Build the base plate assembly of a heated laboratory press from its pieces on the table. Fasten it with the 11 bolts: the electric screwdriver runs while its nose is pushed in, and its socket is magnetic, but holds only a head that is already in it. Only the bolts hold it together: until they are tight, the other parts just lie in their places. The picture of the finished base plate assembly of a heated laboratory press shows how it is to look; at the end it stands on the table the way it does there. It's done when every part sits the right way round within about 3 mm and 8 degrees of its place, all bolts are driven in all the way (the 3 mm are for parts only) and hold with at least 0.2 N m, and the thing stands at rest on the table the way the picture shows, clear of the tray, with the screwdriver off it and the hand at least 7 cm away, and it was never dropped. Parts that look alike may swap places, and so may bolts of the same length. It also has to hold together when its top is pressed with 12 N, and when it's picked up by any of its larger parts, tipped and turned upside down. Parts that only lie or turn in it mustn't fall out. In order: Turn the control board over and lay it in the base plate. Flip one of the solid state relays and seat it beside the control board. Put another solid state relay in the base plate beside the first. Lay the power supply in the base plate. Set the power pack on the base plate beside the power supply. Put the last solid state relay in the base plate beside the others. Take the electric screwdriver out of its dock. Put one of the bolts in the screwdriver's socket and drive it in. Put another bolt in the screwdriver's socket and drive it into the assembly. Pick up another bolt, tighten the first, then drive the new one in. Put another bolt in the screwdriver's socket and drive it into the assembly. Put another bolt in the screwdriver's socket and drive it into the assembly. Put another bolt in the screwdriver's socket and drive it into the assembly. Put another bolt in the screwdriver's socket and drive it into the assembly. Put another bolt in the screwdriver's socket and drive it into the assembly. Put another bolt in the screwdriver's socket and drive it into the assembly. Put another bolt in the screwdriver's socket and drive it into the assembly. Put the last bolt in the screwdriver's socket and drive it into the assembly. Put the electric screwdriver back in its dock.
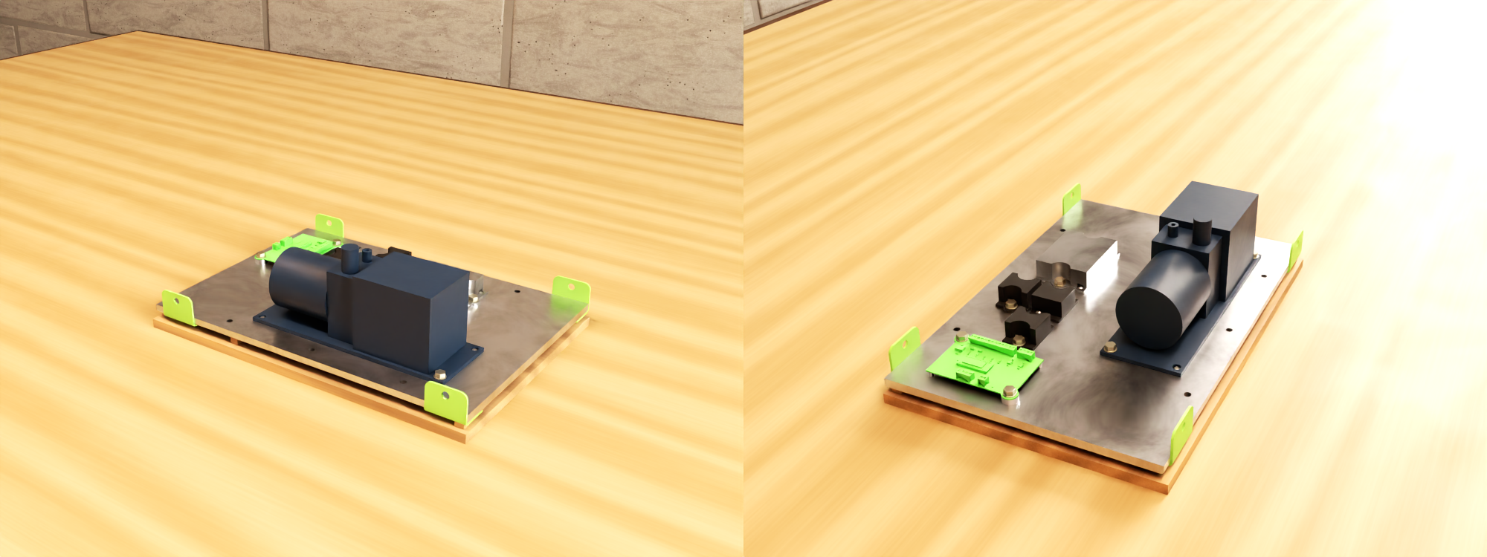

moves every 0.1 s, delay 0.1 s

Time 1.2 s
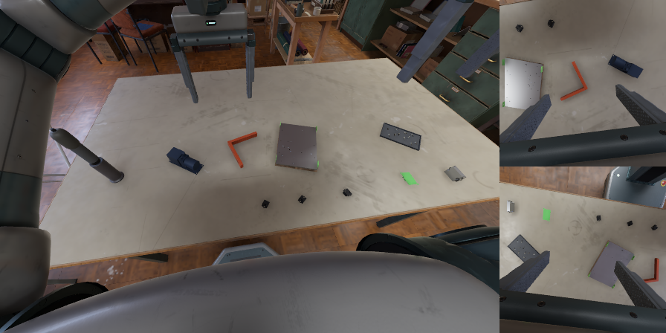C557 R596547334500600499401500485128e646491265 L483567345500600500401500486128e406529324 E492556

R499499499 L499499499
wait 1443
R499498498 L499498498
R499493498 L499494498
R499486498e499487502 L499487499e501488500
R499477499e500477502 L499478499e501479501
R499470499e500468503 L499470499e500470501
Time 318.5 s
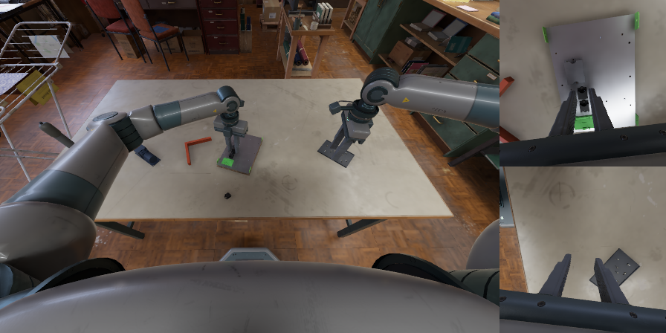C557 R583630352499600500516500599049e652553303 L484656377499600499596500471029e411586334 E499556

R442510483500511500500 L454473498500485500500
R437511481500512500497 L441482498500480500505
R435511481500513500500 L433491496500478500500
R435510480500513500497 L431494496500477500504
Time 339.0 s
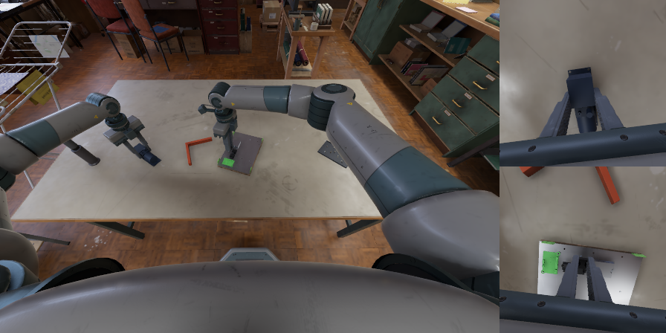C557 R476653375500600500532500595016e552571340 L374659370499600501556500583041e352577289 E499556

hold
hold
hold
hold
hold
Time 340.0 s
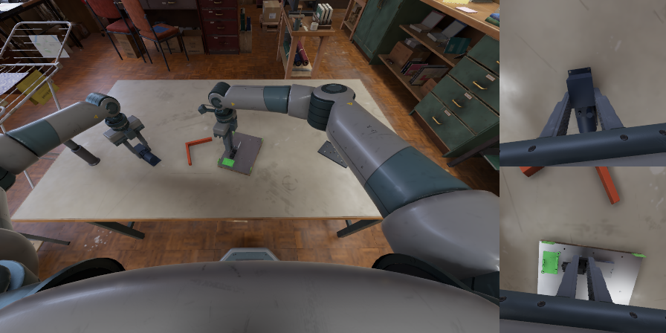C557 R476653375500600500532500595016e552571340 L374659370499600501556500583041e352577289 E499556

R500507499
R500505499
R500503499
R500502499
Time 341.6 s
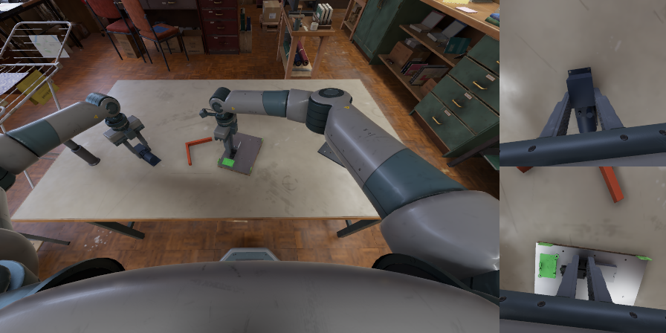C557 R476658375500600500532500595016e552574340 L374659370499600501556500583041e352577289 E499556

hold
hold
hold
hold
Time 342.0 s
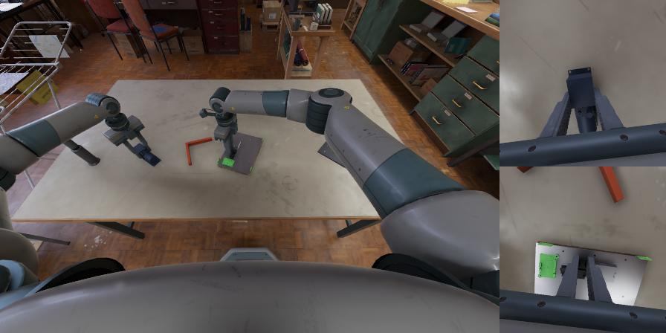C557 R476658375500600500532500595016e552574340 L374659370499600501556500583041e352577289 E499556

hold
hold
hold
hold
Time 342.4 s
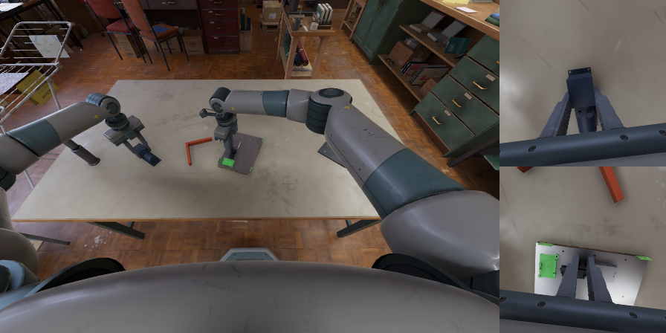C557 R476658375500600500532500595016e552574340 L374659370499600501556500583041e352577289 E499556

hold
hold
hold
hold
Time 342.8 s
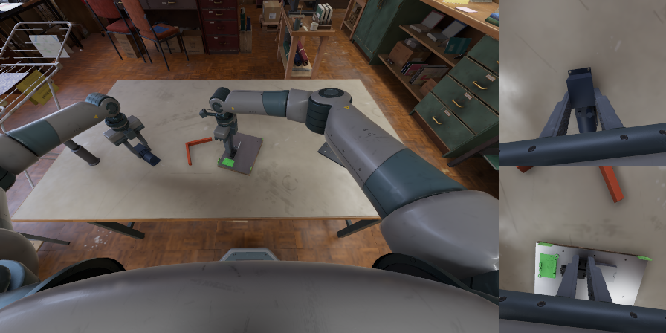C557 R476658375500600500532500595016e552574340 L374659370499600501556500583041e352577289 E499556

hold
hold
hold
hold
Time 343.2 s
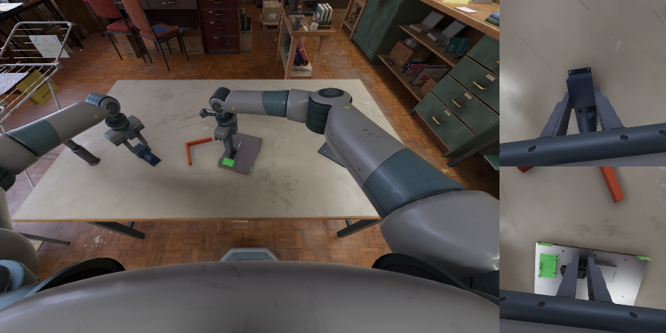C557 R476658375500600500532500595016e552574340 L374659370499600501556500583041e352577289 E499556

hold
hold
hold
hold
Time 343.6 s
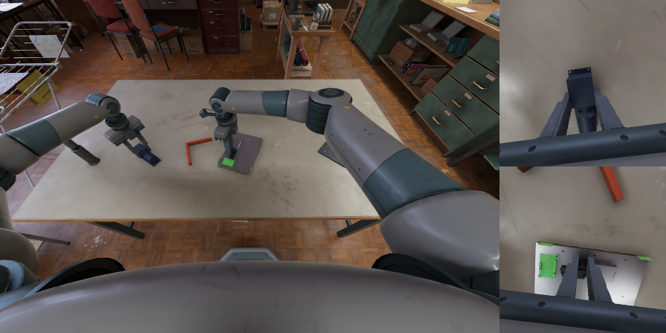C557 R476658375500600500532500595016e552574340 L374659370499600501556500583041e352577289 E499556

hold
hold
hold
hold
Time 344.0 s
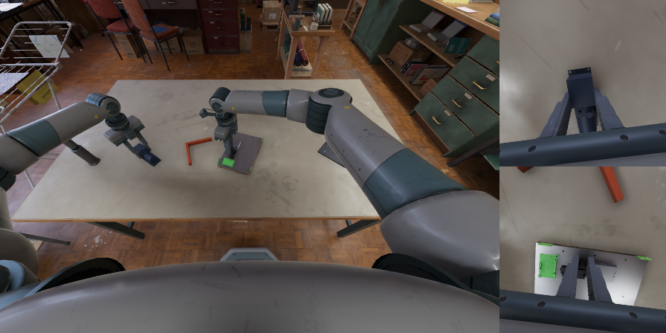C557 R476658375500600500532500595016e552574340 L374659370499600501556500583041e352577289 E499556

hold
hold
hold
hold
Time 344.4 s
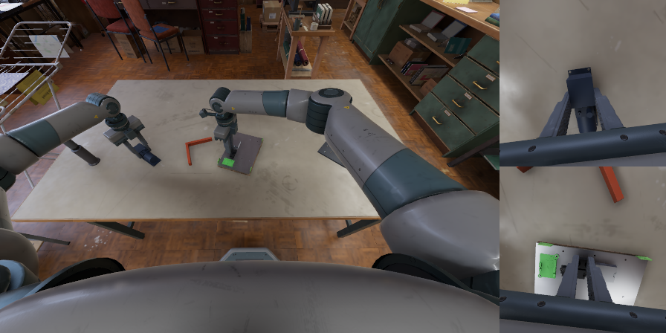C557 R476658375500600500532500595016e552574340 L374659370499600501556500583041e352577289 E499556

hold
hold
hold
hold
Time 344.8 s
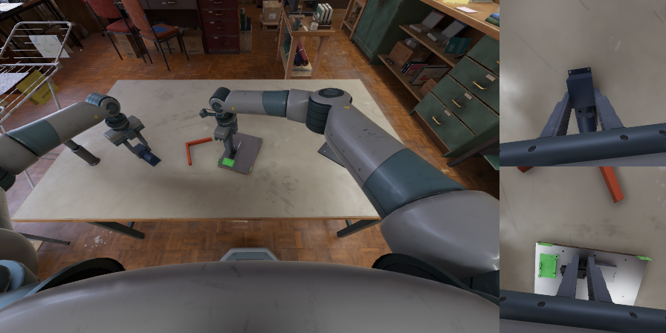C557 R476658375500600500532500595016e552574340 L374659370499600501556500583041e352577289 E499556

hold
hold
hold
hold
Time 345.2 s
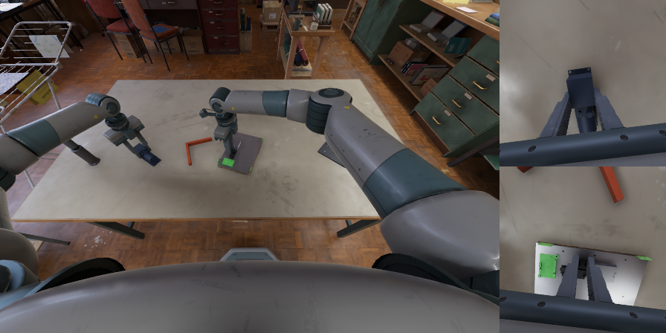C557 R476658375500600500532500595016e552574340 L374659370499600501556500583041e352577289 E499556

hold
hold
hold
hold
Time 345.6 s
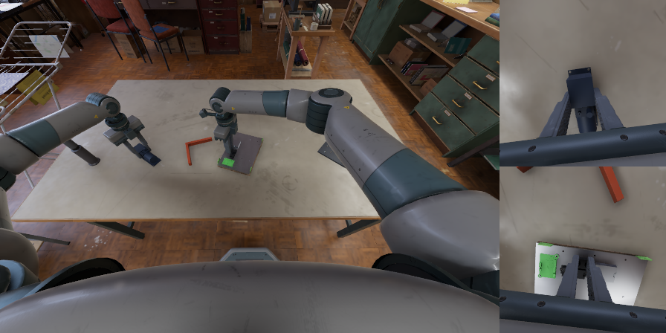C557 R476658375500600500532500595016e552574340 L374659370499600501556500583041e352577289 E499556

hold
R500499499500499500507
hold
hold
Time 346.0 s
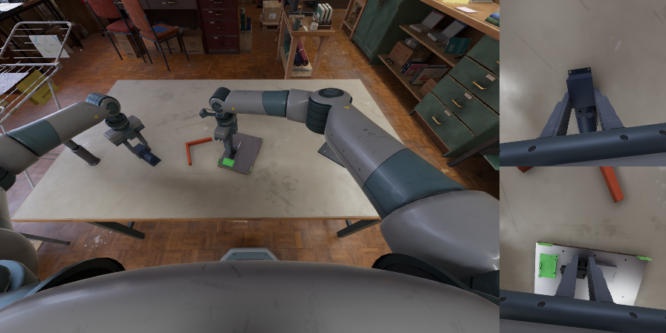C557 R476658375500600500531500595023e552574340 L374659370499600501556500583041e352577289 E499556

hold
hold
hold
hold
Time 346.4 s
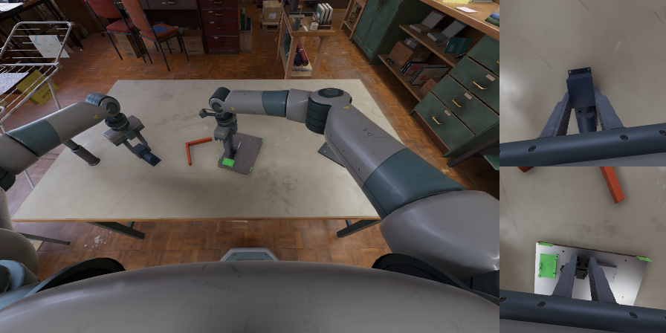C556 R480657374500600500531500595023e556573339 L379658370499600501556500583041e357576288 E499556

hold
hold
hold
hold
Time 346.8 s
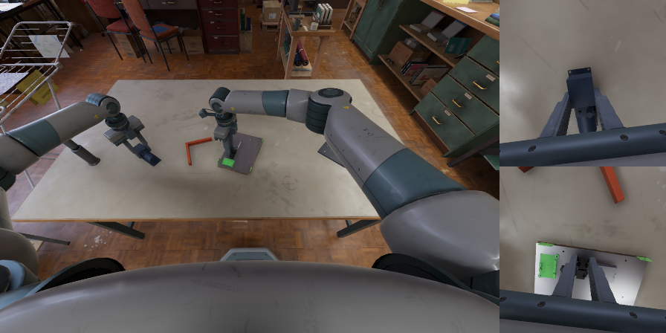C556 R480657374500600500531500595023e556573339 L379658370499600501556500583041e357576288 E499556

hold
hold
hold
hold
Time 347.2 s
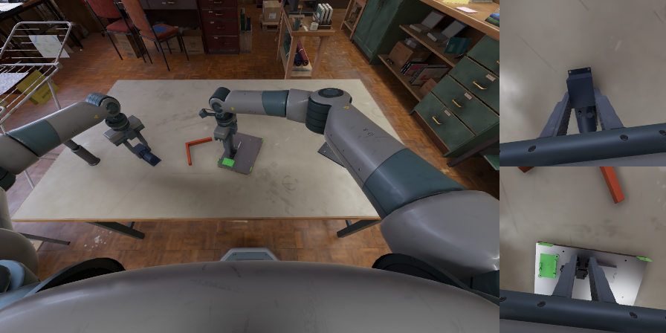C556 R480657374500600500531500595023e556573339 L379658370499600501556500583041e357576288 E499556

hold
hold
hold
hold
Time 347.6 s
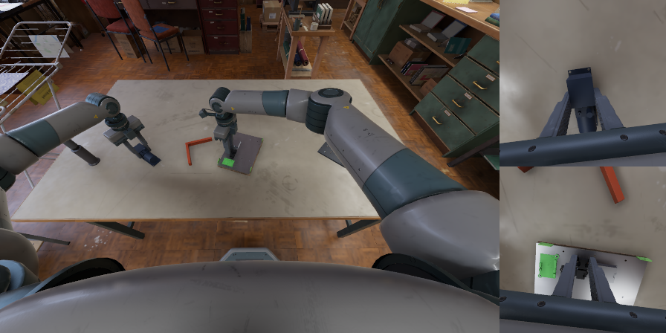C556 R480657374500600500531500595023e556573339 L379658370499600501556500583041e357576288 E499556

hold
hold
hold
hold
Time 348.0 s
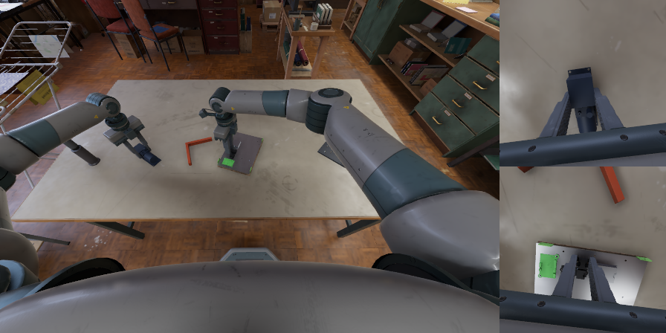C556 R480657374500600500531500595023e556573339 L379658370499600501556500583041e357576288 E499556

hold
hold
hold
hold
hold
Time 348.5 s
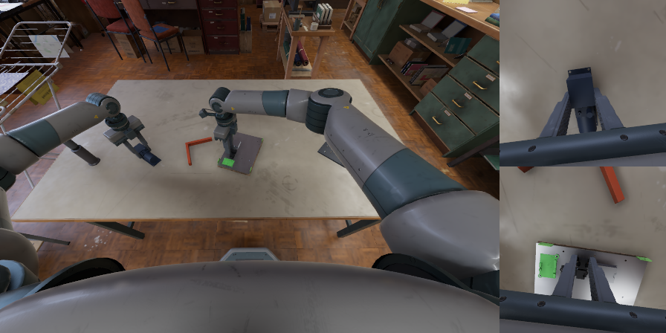C556 R480657374500600500531500595023e556573339 L379658370499600501556500583041e357576288 E499556

hold
hold
hold
hold
hold
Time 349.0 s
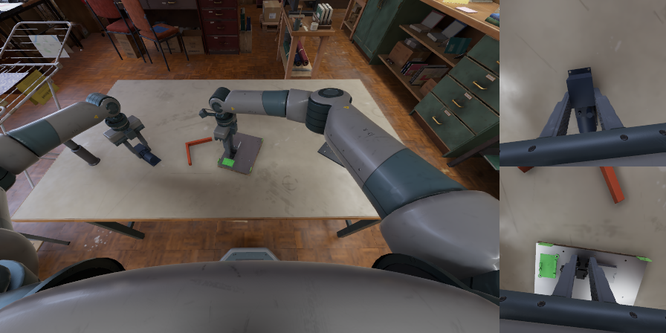C556 R480657374500600500531500595023e556573339 L379658370499600501556500583041e357576288 E499556

hold
hold
hold
hold
hold
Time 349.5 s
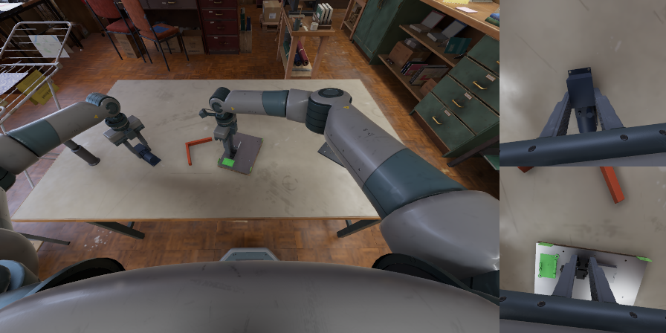C556 R480657374500600500531500595023e556573339 L379658370499600501556500583041e357576288 E499556

hold
hold
hold
hold
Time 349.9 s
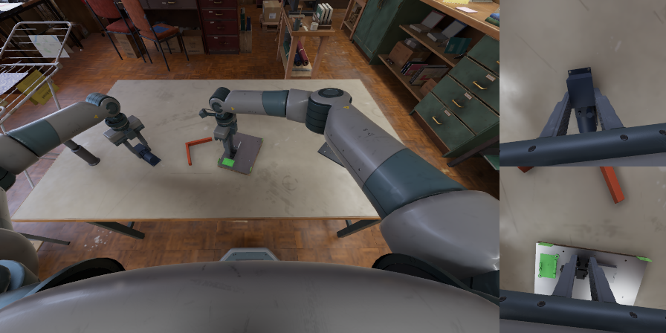C556 R480657374500600500531500595023e556573339 L379658370499600501556500583041e357576288 E499556

hold
hold
hold
hold
hold
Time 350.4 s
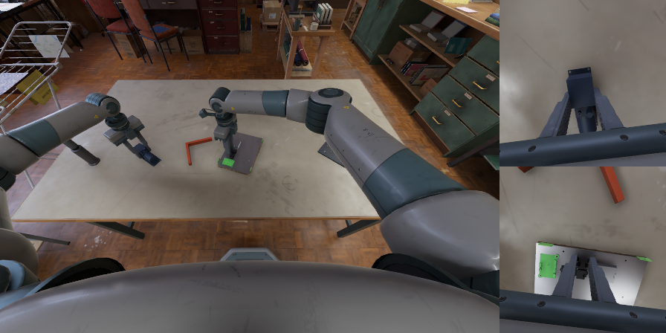C556 R480657374500600500531500595023e556573339 L379658370499600501556500583041e357576288 E499556

hold
hold
hold
hold
hold
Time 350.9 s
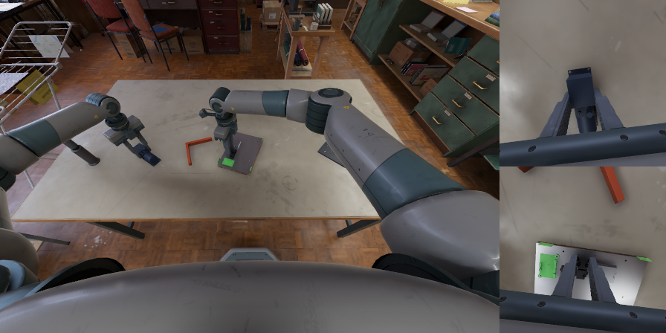C556 R480657374500600500531500595023e556573339 L379658370499600501556500583041e357576288 E499556

hold
hold
hold
hold
hold
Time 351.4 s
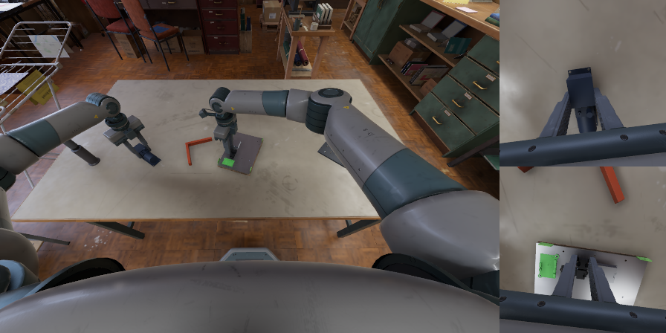C556 R480657374500600500531500595023e556573339 L379658370499600501556500583041e357576288 E499556

hold
hold
hold
hold
hold
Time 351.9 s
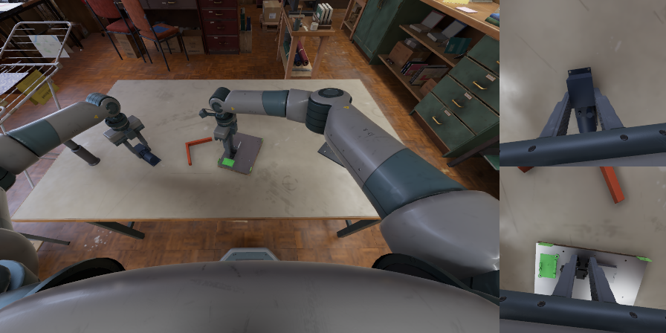C556 R480657374500600500531500595023e556573339 L379658370499600501556500583041e357576288 E499556

hold
hold
hold
hold
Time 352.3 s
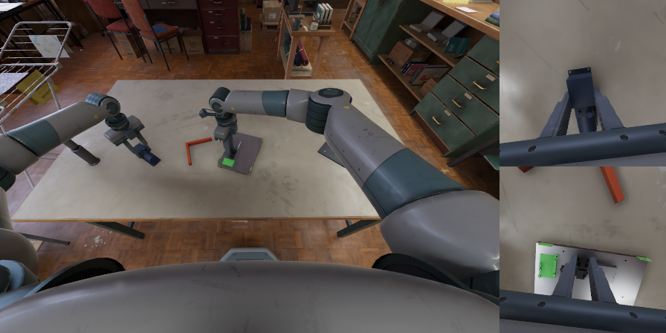C556 R480657374500600500531500595023e556573339 L379658370499600501556500583041e357576288 E499556

hold
hold
hold
hold
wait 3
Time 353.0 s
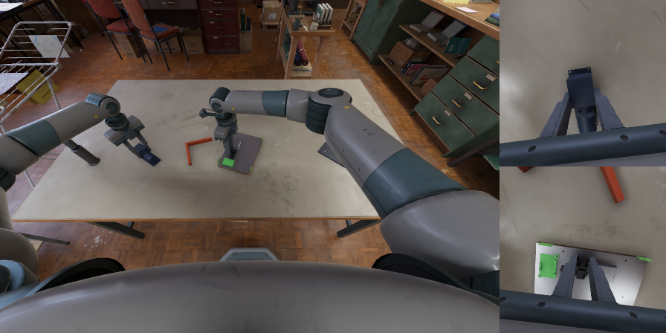C556 R480657374500600500531500595023e556573339 L379658370499600501556500583041e357576288 E499556

hold
R502493500 L501494498
R503485500500501500503 L501486498
R512475499500502500500 L504472499498501499500
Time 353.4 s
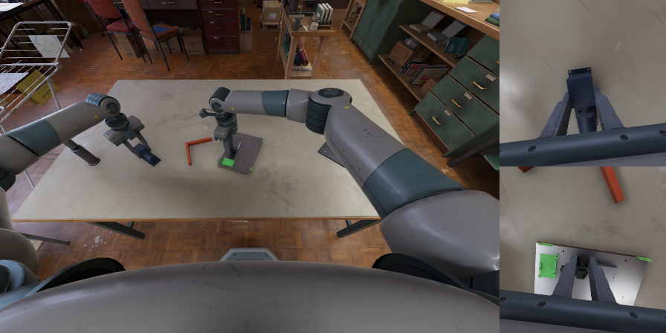C556 R480657374500600500531500595023e556573339 L379658370499600501556500583041e357576288 E499556

R524467497499504499497 L508458501499502499500
R542470495498507499500 L522447503501506500500
R555480495497510499497 L537453503501510500500
R564491494497512499500 L551467504501514500500
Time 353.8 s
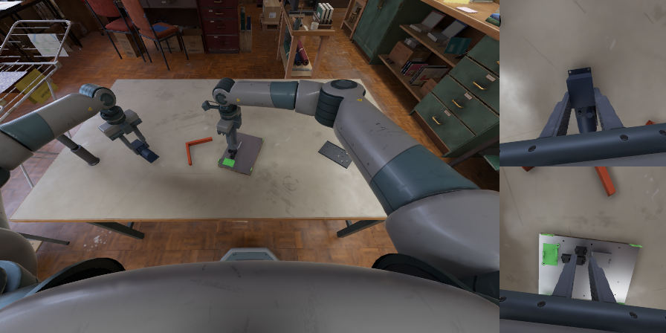C556 R487648373500600499535501594023e565567340 L382649369500600499558501582041e357573288 E499556

R567498494496512498500 L559482506500517500500
R567500494496512498500 L563491506500518499500
R567500495496512498500 L564494505500519499500
R567500494496512498500 L565494504500519499500e527505531
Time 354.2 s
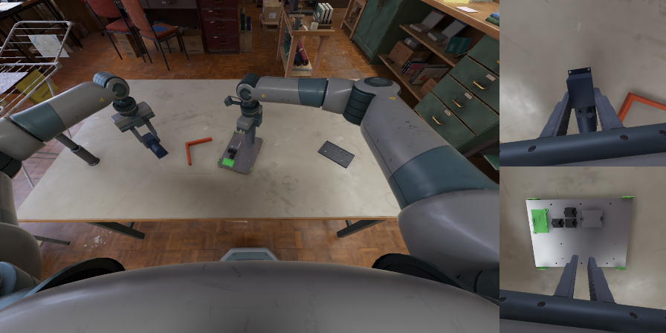C556 R508646372502600495547503588020e583566339 L399643371499600500571501570041e361573295 E499556

R568500494497512498497 L566494504500519500500
R569500494497512497508 L567493504500519500500
R569499495497512497500e545495484 L568493504500519499500
R569498496496512497500 L567493503500519499500e537504533
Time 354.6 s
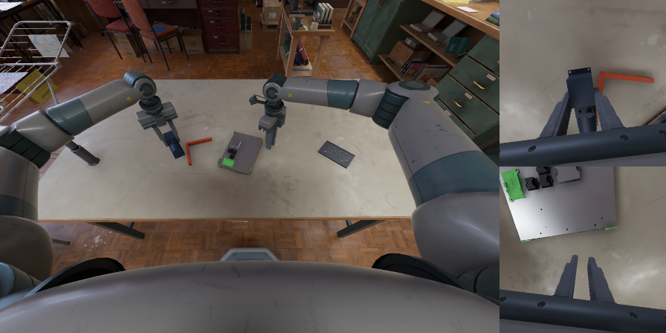C556 R528646371503600492558505581020e601566334 L418643373500600500584500555041e370575305 E499556

R568497497496512497500 L566493502500519499500
R567496496497512497508 L566493501500519499500
R567497495497512497500 L567492501500519499500
R568499494497512497497 L567493502500520500500
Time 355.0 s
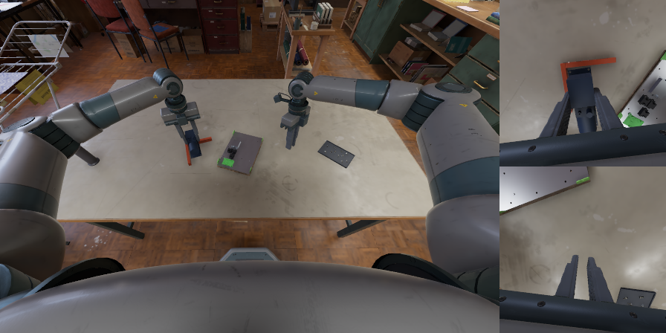C556 R553646370504599486570506571017e616563327 L442642374500600500595500532041e381576315 E499556

R569500495497512496500 L567492503500519500500
R569501495497512496500 L567494503500519500500
R568499495498512496500 L566495503500519499500
R567499495498512496500 L565495503500519499500
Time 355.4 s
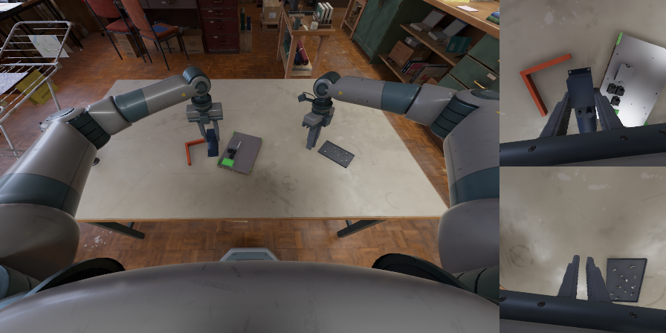C557 R574646372506598483579506561014e630563323 L464642379500600500599500512041e398577328 E499556

R567498495498511496497 L565494505500519499500
R568498495497511495496 L565493505500519500500
R568498495497512495500e517495484 L563495505500519500500
R563502495498511496500 L554501503500516500500
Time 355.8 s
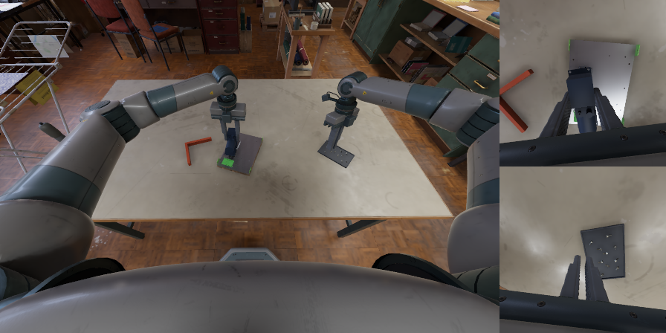C557 R597647371507598479587504550010e639562315 L486642381501600499600499490041e417577336 E499556

R555507496498510496500 L542508503500513500500
R541515497499507497500 L527512501500508500500
R528522497499505497500 L514513500500505499500
R516525498 L505509498
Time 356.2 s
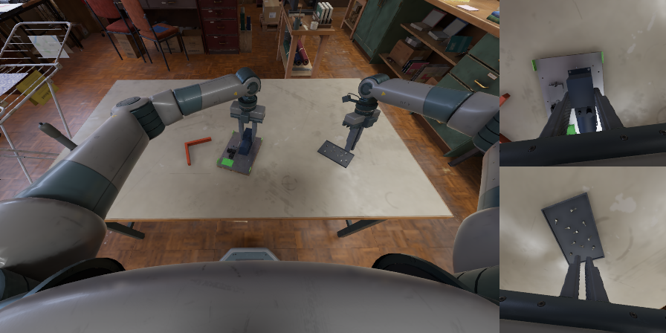C557 R619649370508596475593502537010e643561310 L504646383500600499596500471041e431578339 E499556

R508523498 L500503498
R503515499
hold
hold
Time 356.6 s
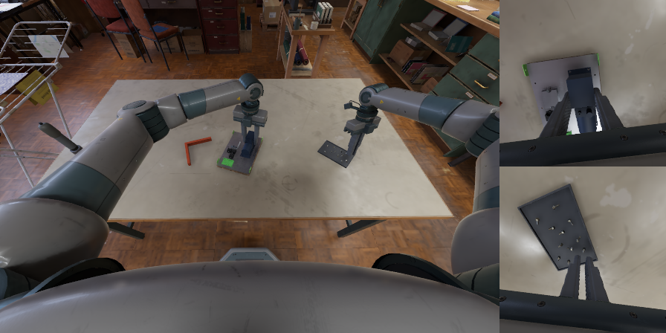C557 R624657370509596474594501535010e643565310 L506649383501600499595499469041e433580338 E499556

L499494498500500501500
hold
hold
hold
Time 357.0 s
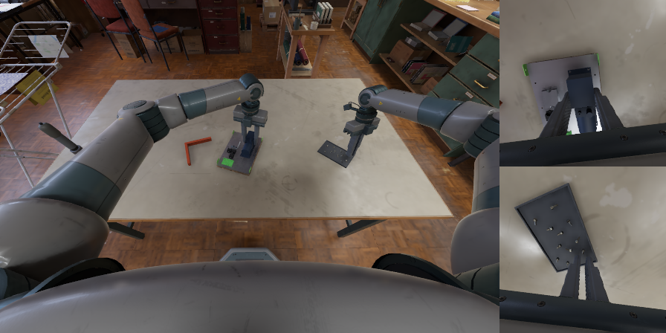C557 R624658370509596474594500535010e643566310 L506649383500600500595500469041e433580338 E499556

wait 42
L500497498
L500501498501500500500
L500504497501500499500
L499503497
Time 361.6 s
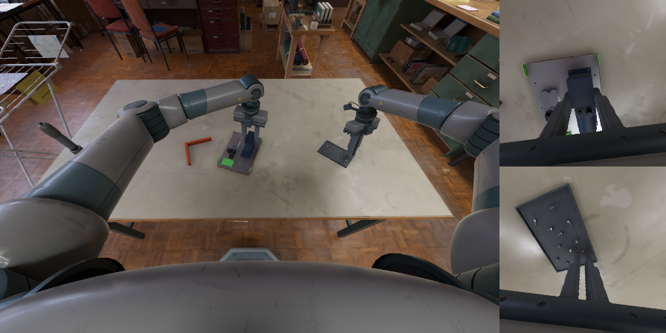C557 R624658370509596474594500535010e643566310 L506650383500600500595500469041e433580338 E499556

L498500498
L498498498
hold
L499496498
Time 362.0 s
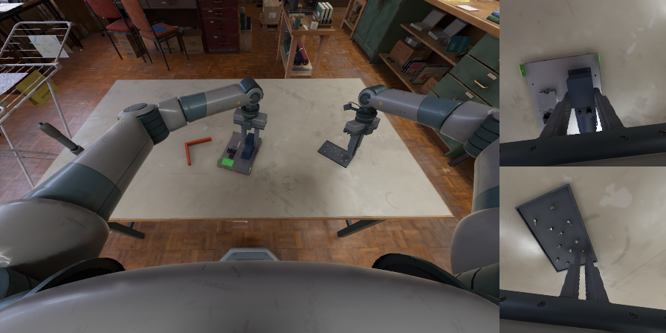C557 R624658370509596474594500535010e643566310 L506653383501600501595499469041e433582338 E499556

hold
L499496499
hold
L500496499
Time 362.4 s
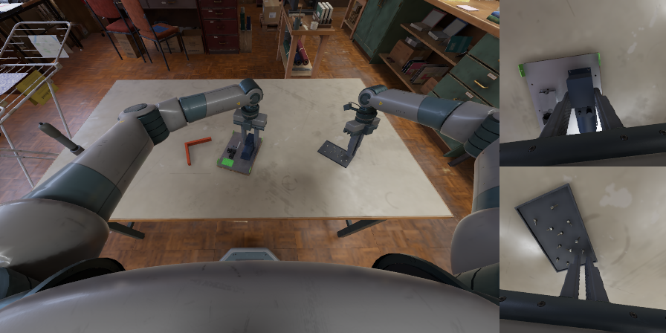C557 R624658370509596474594500535010e643566310 L506653382501600501595499469041e432582338 E499556

L500496498501500500500
L499497498
L499497498
L499497498
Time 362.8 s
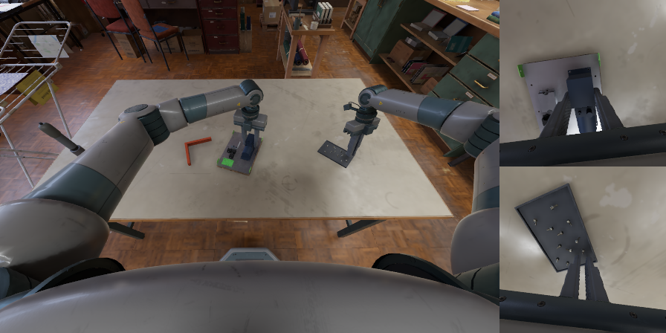C557 R624658370509596474594500535010e643566310 L506654382501600502595500469041e432582337 E499556

L499497498
L499497498499500500500
hold
hold
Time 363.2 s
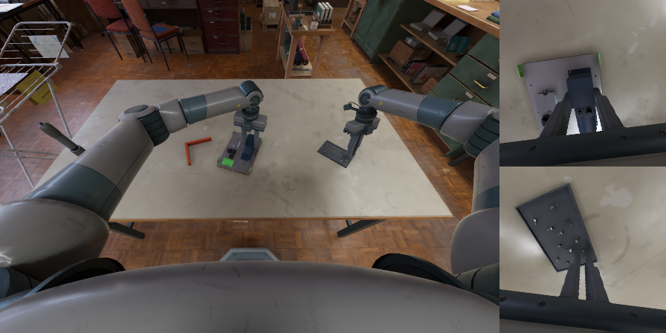C557 R624658370509596474594500535010e643566310 L506654383501600502595500469041e432583338 E499556

hold
hold
hold
hold
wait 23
